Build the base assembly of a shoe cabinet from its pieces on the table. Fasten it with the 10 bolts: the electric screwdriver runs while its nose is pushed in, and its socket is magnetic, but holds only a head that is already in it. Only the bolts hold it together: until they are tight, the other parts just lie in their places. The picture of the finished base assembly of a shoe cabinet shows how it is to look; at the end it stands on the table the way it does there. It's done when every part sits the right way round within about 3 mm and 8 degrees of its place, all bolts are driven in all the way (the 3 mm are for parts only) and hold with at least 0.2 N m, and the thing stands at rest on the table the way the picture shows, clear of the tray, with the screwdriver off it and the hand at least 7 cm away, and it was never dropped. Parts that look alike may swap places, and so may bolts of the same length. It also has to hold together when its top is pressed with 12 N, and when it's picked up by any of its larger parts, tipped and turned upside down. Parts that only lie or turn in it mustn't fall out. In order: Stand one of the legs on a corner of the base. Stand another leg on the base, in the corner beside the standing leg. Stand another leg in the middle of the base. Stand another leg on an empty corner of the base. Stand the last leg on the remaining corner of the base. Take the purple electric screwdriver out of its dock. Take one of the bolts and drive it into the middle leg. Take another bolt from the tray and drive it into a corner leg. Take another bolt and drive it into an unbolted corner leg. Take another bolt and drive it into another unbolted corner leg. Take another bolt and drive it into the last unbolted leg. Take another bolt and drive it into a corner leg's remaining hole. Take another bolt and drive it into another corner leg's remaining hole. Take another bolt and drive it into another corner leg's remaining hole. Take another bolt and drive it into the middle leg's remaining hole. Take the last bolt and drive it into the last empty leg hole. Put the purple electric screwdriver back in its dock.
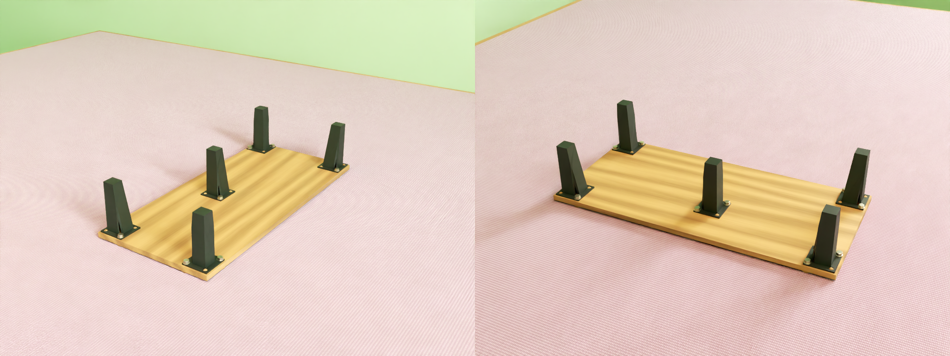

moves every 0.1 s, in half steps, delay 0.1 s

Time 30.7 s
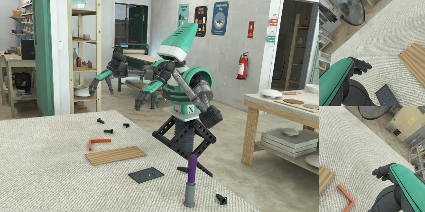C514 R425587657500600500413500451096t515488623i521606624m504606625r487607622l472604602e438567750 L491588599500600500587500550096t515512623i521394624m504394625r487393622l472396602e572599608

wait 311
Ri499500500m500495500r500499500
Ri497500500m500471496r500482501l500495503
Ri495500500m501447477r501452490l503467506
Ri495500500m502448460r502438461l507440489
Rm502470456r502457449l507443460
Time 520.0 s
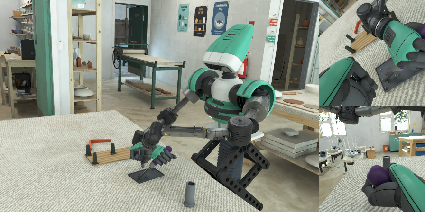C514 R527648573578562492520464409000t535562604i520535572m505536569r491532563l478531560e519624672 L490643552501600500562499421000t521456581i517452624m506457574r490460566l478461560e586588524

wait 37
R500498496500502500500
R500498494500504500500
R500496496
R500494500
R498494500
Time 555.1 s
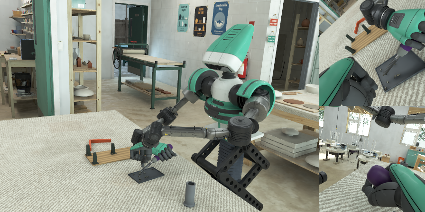C514 R527653588567574494548451427000t535562604i520535572m505536568r491532563l478531560e519624680 L490643552501600500562499421000t521456581i517452624m506457574r490460566l478461560e586588524

hold
hold
hold
hold
hold
hold
hold
Rr499512491
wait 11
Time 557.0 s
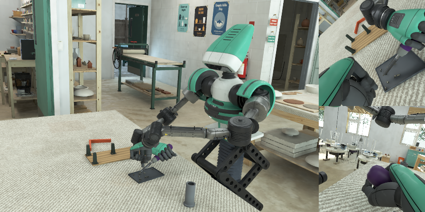C514 R526653588567574494548451427000t535562604i520535572m505536568r491532563l478531560e519624680 L490643552501600500562499421000t521456581i517452624m506457574r490460566l478461560e586588524

Rr499512491
hold
hold
hold
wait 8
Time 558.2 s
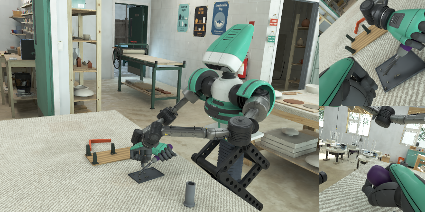C514 R526653588567574494548451427000t535562604i520535572m505536568r491532563l478531560e519624680 L490643552501600500562499421000t521456581i517452624m506457574r490460566l478461560e586588524

hold
hold
hold
hold
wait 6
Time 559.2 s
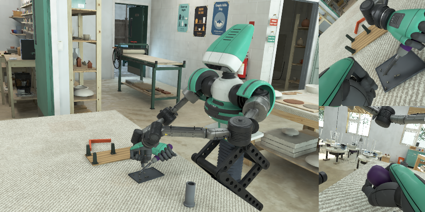C514 R526653588567574494548451427000t535562604i520535572m505536568r491532563l478531560e519624680 L490643552501600500562499421000t521456581i517452624m506457574r490460566l478461560e586588524

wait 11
Rr499511490
hold
hold
hold
hold
hold
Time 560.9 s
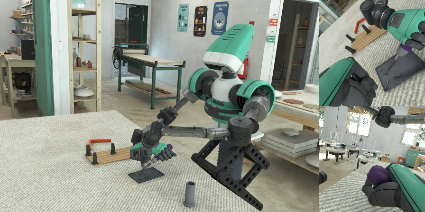C514 R526653588567574494548451427000t535562604i520535572m505536568r491532563l478531560e519624680 L490643552501600500562499421000t521456581i517452624m506457574r490460566l478461560e586588524

Rr499512491
hold
hold
hold
hold
Rm500509488
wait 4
Rm501509488
hold
hold
hold
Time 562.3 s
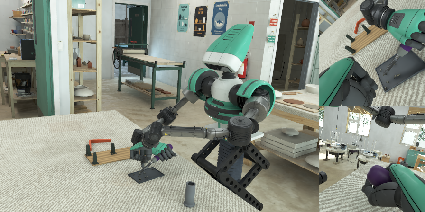C514 R527653588567574494548451427000t535562604i520535572m505536569r491532563l478531560e519624680 L490643552501600500562499421000t521456581i517452624m506457574r490460566l478461560e586588524

hold
hold
hold
hold
hold
hold
Rr499512491
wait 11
Rl500508489
hold
hold
hold
hold
hold
hold
hold
hold
hold
Rr498512491
